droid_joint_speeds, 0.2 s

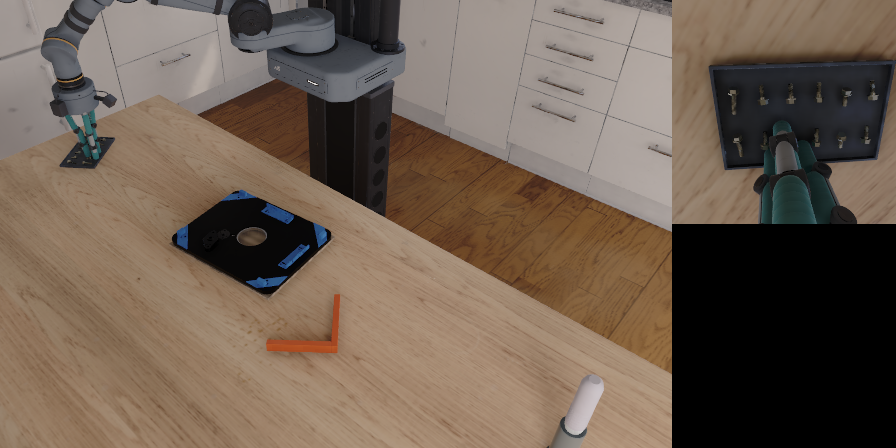R joints 21 16 62 75 -13 49 -39, 567 -332 776, 0 -1 -100, -20 -98 0, 16. Torso joints 739. Base. Camera 1130 1072 1651, -57 -52 -64, -67 74 0

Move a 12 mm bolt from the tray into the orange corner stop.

[-0.03, 0.06, 0.00, -0.04, -0.01, 0.04, 0.35, 0.87, 0.000, 0.000, 0.000, 0.00]
